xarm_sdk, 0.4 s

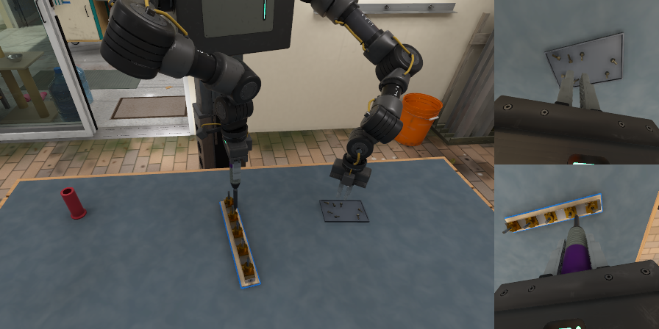R 384 -109 208, 0 0 -100, -99 13 0, 32. L 473 233 70, 0 -5 -100, 75 66 -3, 12. Camera 1005 -327 777, -71 29 -64, 37 93 1
right.set_servo_cartesian([384.1, -109.4, 208.0, 179.9, -0.1, -97.3])
right.set_gripper_position(244)
left.set_servo_cartesian([472.8, 233.2, 69.7, -178.4, 2.1, 131.8])
left.set_gripper_position(89)

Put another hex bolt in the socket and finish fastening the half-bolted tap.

right.set_servo_cartesian([384.0, -109.3, 209.0, 180.0, -0.1, -97.4])
right.set_gripper_position(3)
left.set_servo_cartesian([471.8, 244.7, 49.0, -180.1, 0.0, 144.9])
left.set_gripper_position(167)
